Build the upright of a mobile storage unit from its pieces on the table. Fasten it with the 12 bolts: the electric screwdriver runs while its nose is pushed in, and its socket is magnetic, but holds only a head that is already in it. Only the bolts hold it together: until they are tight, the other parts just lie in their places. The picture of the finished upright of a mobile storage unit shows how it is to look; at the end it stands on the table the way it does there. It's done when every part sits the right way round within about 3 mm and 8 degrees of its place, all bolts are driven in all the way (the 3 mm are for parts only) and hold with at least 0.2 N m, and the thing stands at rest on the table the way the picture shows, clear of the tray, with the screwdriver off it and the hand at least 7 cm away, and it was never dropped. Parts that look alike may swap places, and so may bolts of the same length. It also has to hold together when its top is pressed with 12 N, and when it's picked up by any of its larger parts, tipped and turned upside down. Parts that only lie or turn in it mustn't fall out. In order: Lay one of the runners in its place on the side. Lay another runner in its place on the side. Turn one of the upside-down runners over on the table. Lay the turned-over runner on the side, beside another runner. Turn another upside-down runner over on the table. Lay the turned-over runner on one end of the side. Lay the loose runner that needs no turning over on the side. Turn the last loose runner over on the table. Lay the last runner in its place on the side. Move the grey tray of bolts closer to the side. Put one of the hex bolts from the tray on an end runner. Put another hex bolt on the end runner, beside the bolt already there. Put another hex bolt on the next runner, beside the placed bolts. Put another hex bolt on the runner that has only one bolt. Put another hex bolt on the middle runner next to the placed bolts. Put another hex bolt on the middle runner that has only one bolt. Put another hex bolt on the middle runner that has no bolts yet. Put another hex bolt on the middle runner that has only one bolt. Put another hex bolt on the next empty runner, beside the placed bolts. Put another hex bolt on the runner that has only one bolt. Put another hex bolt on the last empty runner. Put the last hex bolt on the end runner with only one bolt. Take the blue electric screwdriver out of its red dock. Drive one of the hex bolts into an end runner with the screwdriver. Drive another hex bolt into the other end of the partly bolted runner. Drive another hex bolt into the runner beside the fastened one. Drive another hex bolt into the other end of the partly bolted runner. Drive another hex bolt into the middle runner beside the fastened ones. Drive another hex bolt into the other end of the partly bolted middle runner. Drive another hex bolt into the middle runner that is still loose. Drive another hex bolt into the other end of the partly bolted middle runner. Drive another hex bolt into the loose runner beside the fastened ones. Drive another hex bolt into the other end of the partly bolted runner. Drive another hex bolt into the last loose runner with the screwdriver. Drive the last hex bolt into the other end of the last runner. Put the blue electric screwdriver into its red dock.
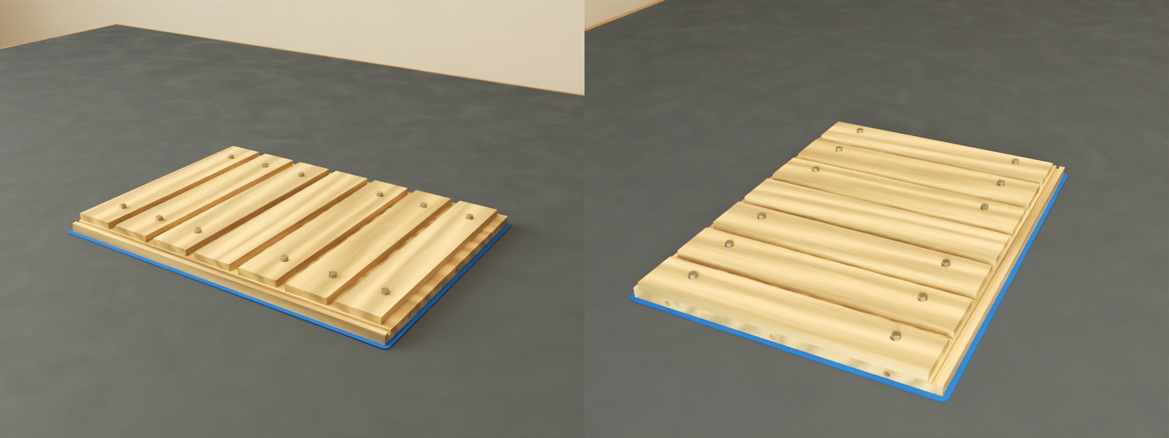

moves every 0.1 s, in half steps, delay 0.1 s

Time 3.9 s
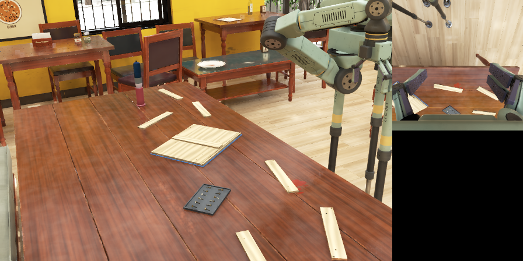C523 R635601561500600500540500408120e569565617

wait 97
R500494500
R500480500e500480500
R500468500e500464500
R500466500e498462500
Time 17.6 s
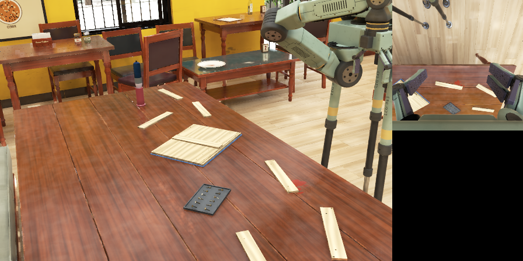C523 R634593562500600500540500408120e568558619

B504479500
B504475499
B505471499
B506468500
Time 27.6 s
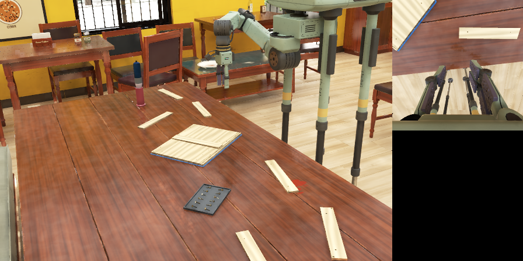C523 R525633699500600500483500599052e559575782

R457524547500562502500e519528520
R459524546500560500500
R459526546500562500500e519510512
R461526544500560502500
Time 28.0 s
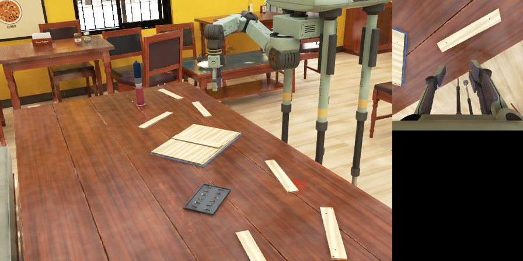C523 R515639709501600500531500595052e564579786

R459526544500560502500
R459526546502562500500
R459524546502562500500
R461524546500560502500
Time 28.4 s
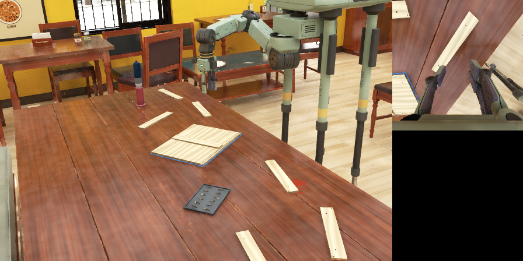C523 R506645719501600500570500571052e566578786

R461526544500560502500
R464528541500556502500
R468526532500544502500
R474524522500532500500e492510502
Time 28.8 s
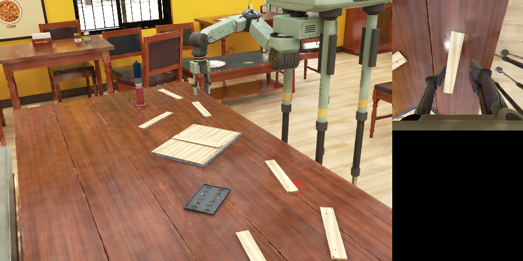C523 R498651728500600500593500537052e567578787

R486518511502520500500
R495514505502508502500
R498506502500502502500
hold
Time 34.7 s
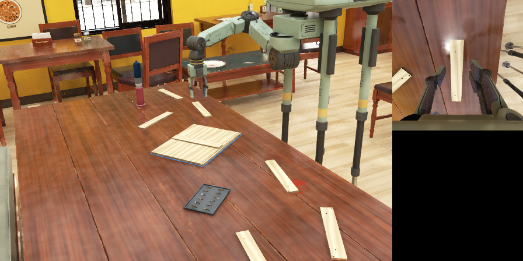C523 R497654729500600500596500529052e565580787

R506528474
R506534470500502500500
R506536470
R505530478
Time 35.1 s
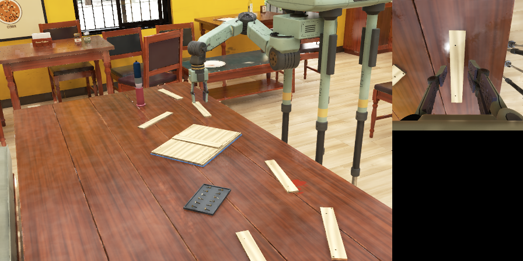C523 R498661723500600500596500528046e560582785

R503524487
R501518494
R502512500
hold
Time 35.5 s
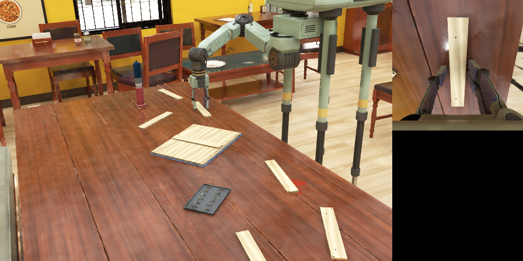C523 R498666721500600500596500528046e559583785

R500502500
hold
hold
hold
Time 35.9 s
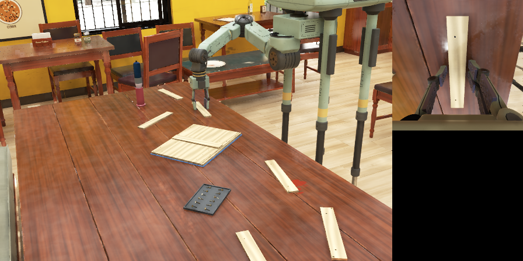C523 R498666721500600500596500528046e559584785

hold
hold
hold
hold
R500500500500500500481
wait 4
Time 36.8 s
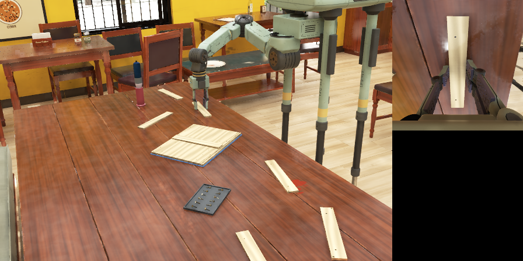C523 R498666721500600500596500528035e559584785

hold
hold
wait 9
R502494500
R502486500
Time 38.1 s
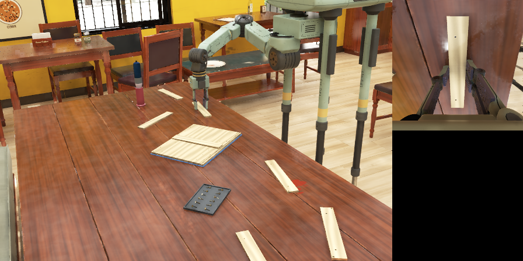C523 R499666721500600500596500528035e559583785

R501474496500498500500
R500462492500494500500
R499460480500484500500
R501464467500472500500
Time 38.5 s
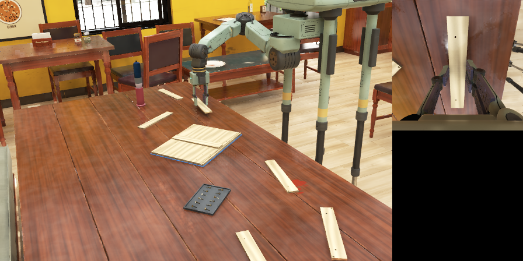C523 R499658718499600500594501534035e559580784

R498476453500458500500e470504484
R495486440498448500500
R495494431498442500500
R496496427498438502500
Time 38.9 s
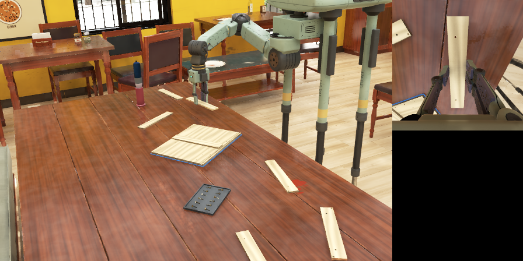C523 R498655708499600499579501561035e553581781

R498498427498436502500
R498500429498438502500
R498500429496440501500
R497500431496438501500
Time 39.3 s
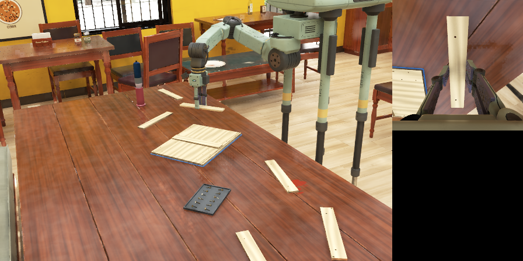C523 R497655690499600498537503593035e539584772

R496500429498436500500
R496500427498438500500
R496500427498440500500
R496500427496438501500
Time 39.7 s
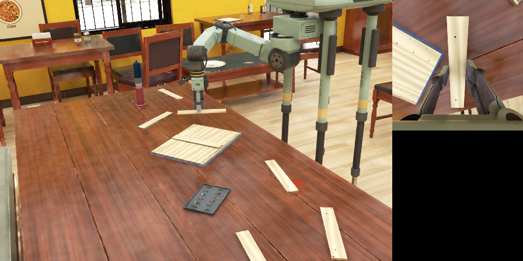C523 R497655676500600496495504600035e530586764

R498498429496438501500
R498498429498438500500
R498498427498436498500
R498500429498438498500
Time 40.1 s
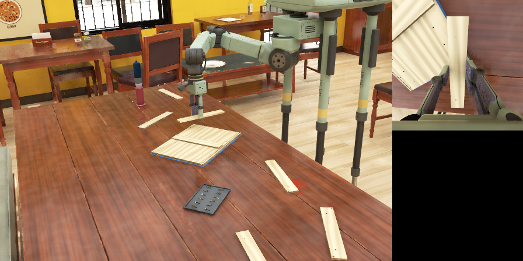C523 R496654658503600495445506583035e518590748

R498500427498438498500
R496498429498438500500
R496498429498438500500
R496498429498436498500
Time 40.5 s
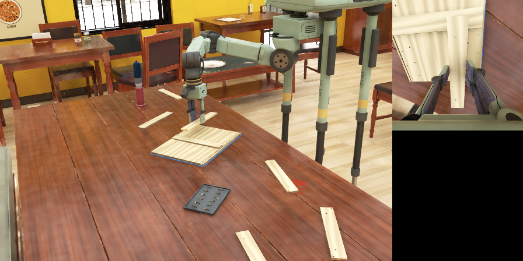C523 R495654642506600496413507549035e511593733

R496498429500436498500
R498498427498438500500
R498498429498438500500
R499496431500438498500
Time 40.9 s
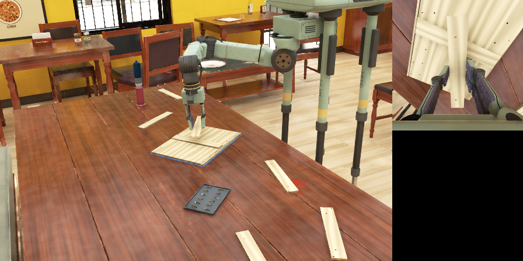C523 R495654626508600500400508502035e507596715

R497496431500438498500
R497496431500438500500
R497498431500438500500
R496498427500438500500
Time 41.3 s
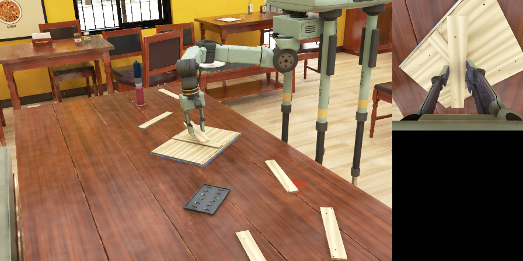C523 R494653611509599504411510457035e507597697

R496502427500438500500
R497504431500440500500
R499506441500450500500
R500510453500460500500
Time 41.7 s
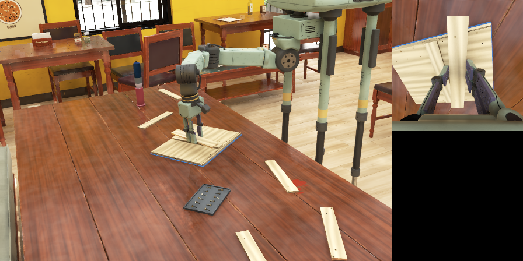C523 R493653596507599509437511423035e510598679

R498510472500474500500
R496510484498486500500
R499506494
hold
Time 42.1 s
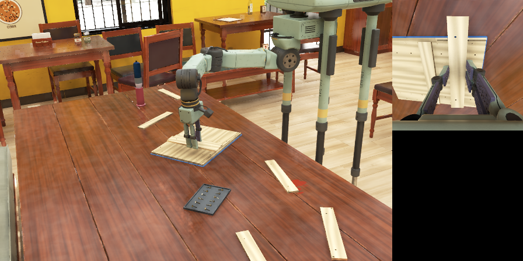C523 R493655592506599509448511415035e512599674

R500500500500500502500
hold
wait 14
R500502502
R497502507
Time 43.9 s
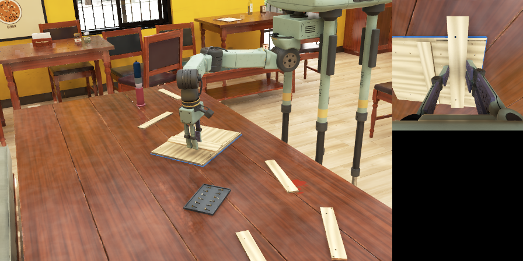C523 R493655592505599509448511415035e512599674

R497504515
R495508524
R493512530502500498500
R492512537
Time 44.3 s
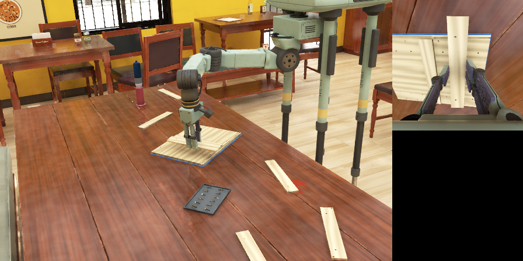C523 R492657596505599509448511415035e510600679

R492514539
R492516539
R493516532
R495514524502500500500
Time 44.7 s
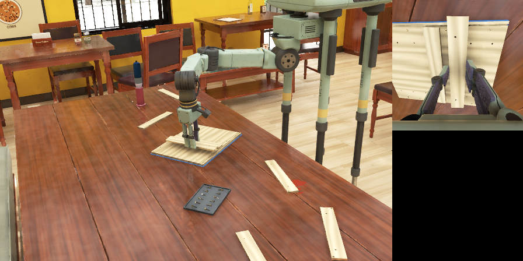C523 R490660604506599510448511415035e508601687

R497512515
R499508506
hold
hold
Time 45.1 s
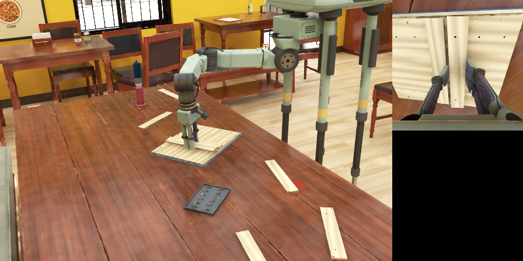C523 R490662607506599511448512415035e507602688

R500500498
hold
R500500500
hold
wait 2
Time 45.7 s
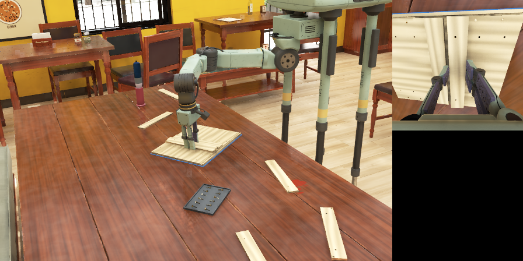C523 R490662607506599511448512415035e507602688

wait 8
R500502500
hold
R500504500
R500504500
R502504500
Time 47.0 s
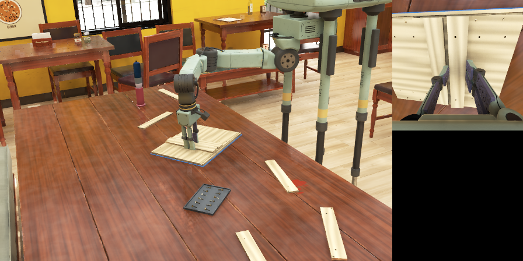C523 R490663607506599511448512415035e507602688

hold
R500500500
hold
hold
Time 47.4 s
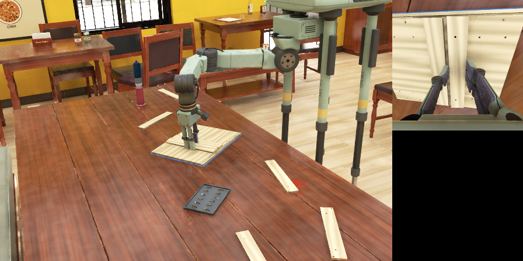C523 R490663607506599511448512415035e507602688

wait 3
R500500500500500500515
R500500500500500500506
hold
hold
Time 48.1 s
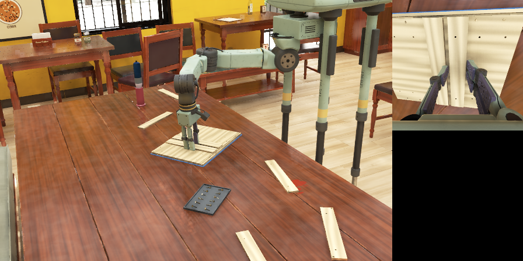C523 R490663607506599510448512415044e507602688

hold
hold
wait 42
R500496500
R500488502500500500511
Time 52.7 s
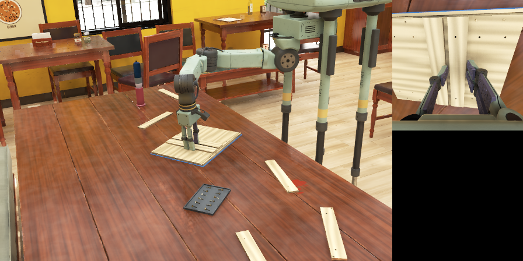C523 R490663607506599511448512415041e507602688

R499478513500506500500
R494474528500516500500
R488476548498528500500
R485482569498538500500
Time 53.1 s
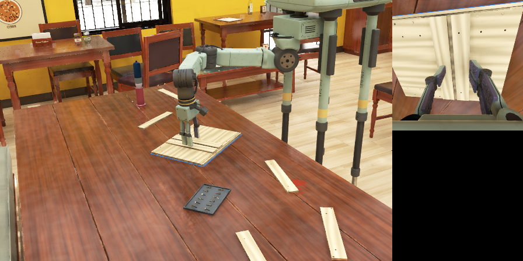C523 R489658613507599509439511422052e507600695

R481490586500548500500
R480496595500552500500
R481496599498554500500
R479494605498558502500
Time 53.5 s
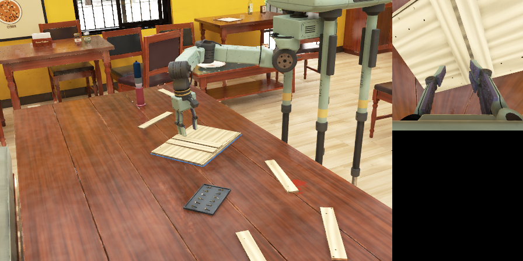C523 R485657633509600504414510451052e507598716

R478494603500556502500
R480496601500554500500
R480498601500554500500
R478498601502556500500
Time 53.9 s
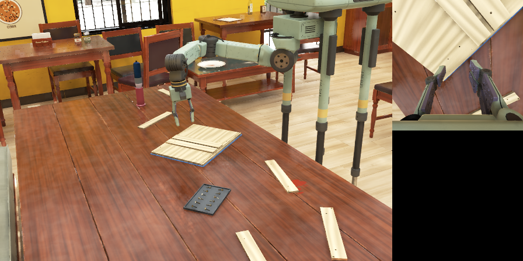C523 R480656656508600500401508491052e512597738

R477496598502556500500
R476496600500556502500
R476496604500556502500
R477496599502554502500
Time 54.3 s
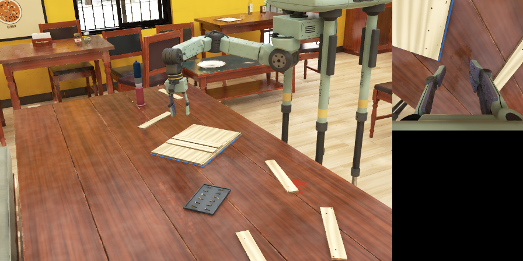C523 R475655678507600497406507534052e521595755

R479498597502554502500
R477500599502554502500
R476498602502556502500e544502549
R477496599502554502500
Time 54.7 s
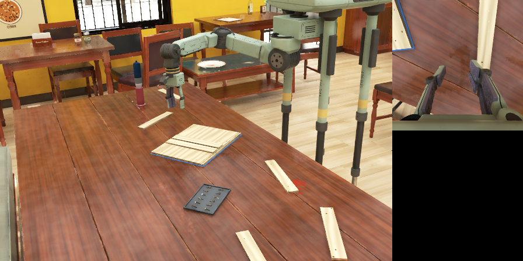C523 R470654700504600495428506569052e531594767

R478496601502554500500
R478496601502556500500
R480500601502556502500
R480500603502556502500
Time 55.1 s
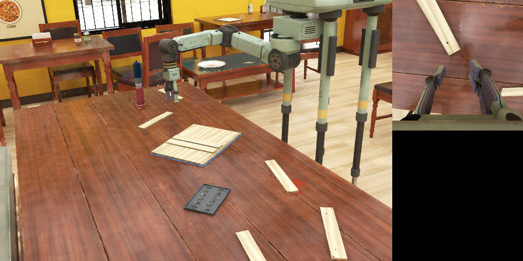C523 R465654723502600495464505593052e540593775

R479496599502554502500
R476496602504556501500
R477498599504554499500
R481500597502554500500
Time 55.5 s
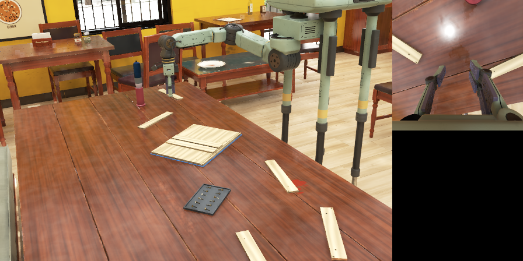C523 R461653742500600496500504600052e544592779

R481498599502556502500
R478494603504556501500
R478492603504554499500
R478494603502556500500
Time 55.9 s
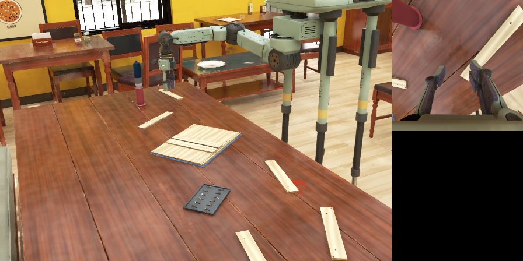C523 R456652767499600498545502589052e546592780

R480498601502556500500
R481502597504552499500
R483506580504544499500
R487508560502534500500
